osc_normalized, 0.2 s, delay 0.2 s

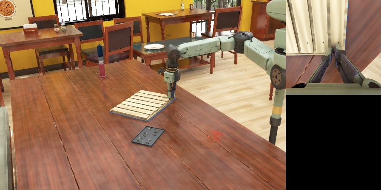R 502 -522 33, 2 -11 -99, -82 -57 5, 6. Base. Camera 1226 836 690, -35 -85 -39, -92 40 -5

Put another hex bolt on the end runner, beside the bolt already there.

[-0.001, -0.008, -0.003, 0.000, 0.000, 0.000, 0.99, 0.000, 0.000, 0.000]
